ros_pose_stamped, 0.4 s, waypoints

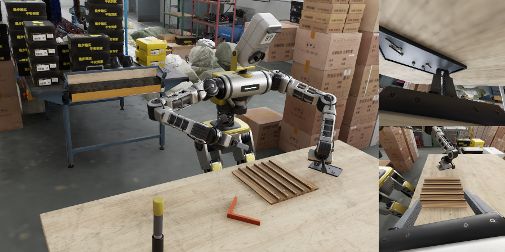R 390 -282 242, 2 89 -46, 98 8 20, 100. L 388 271 19, -46 49 -74, -73 -68 1, 6. Base. Camera 1439 -1162 897, -78 48 -39, 50 86 5
right_pose: {position: {x: 0.3903, y: -0.2820, z: 0.2418}, orientation: {x: -0.539, y: -0.662, z: -0.411, w: 0.321}}
right_gripper: {position: 0.0999}
left_pose: {position: {x: 0.3882, y: 0.2706, z: 0.0189}, orientation: {x: -0.855, y: 0.372, z: 0.331, w: 0.141}}
left_gripper: {position: 0.0060}
base: {forward: 0.0000, left: 0.0000, turn_left: 0.000}

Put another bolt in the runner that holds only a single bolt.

left_pose: {position: {x: 0.3882, y: 0.2706, z: 0.0239}, orientation: {x: -0.855, y: 0.372, z: 0.331, w: 0.141}}
left_gripper: {position: 0.0000}
